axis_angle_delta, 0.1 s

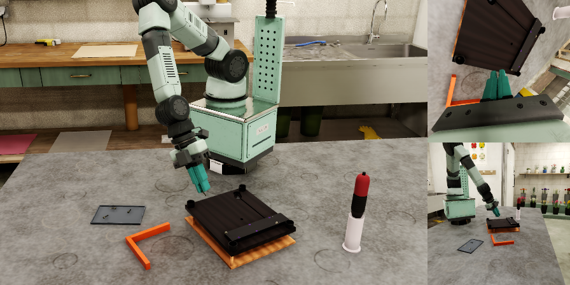R 395 196 145, 1 49 -87, -29 84 46, 6. Camera 1141 840 712, -71 -58 -40, -63 78 0

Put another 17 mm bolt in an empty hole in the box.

position: -1.5 4.3 -0.1; rotation: -0.17 -0.62 0.77 18.9; gripper: 0.0
